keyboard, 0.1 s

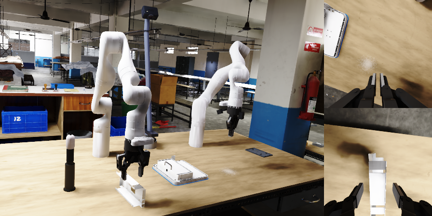R -80 440 963, 0 100 0, -82 0 -57, 64. L 409 350 1389, 0 100 0, 60 0 80, 8. Camera 551, 1 18 98, 100 -8 0

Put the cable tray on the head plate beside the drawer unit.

R> d1 f6
